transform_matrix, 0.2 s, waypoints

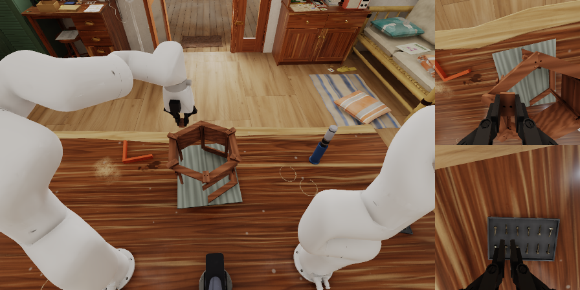R 246 -697 65, -4 -19 -98, -98 18 1, 8. L 513 110 246, -1 0 -100, -15 -99 0, 21. Camera -83 -3 804, 64 -2 -77, -4 -100 0
right matrix: -0.179 -0.983 -0.042 0.246 -0.964 0.184 -0.192 -0.697 0.196 0.007 -0.981 0.065; gripper: 0.008
left matrix: 0.989 -0.148 -0.006 0.513 -0.148 -0.989 -0.002 0.110 -0.006 0.003 -1.000 0.246; gripper: 0.021

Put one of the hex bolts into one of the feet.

right matrix: -0.179 -0.983 -0.042 0.246 -0.964 0.184 -0.191 -0.697 0.195 0.007 -0.981 0.065; gripper: 0.009
left matrix: 1.000 -0.006 0.004 0.542 -0.006 -1.000 -0.007 0.066 0.004 0.007 -1.000 0.236; gripper: 0.000
